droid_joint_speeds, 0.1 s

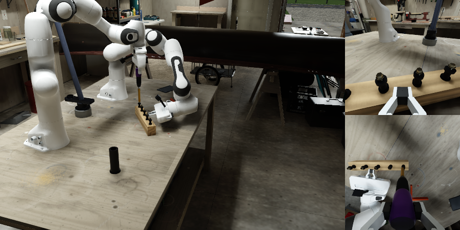R joints 43 2 16 123 -2 56 25, 337 104 1047, 1 -2 -100, -58 82 -2, 34. L joints -8 66 41 91 21 87 45, 450 -15 829, -89 -42 -19, -43 90 0, 0. Camera 1007 -1458 1511, -26 88 -40, 96 29 2

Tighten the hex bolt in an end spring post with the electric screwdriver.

[-0.01, -0.04, 0.00, -0.01, 0.01, 0.04, -0.01, 0.69, 0.00, 0.00, 0.00, 0.00, 0.00, 0.00, 0.00, 1.00]
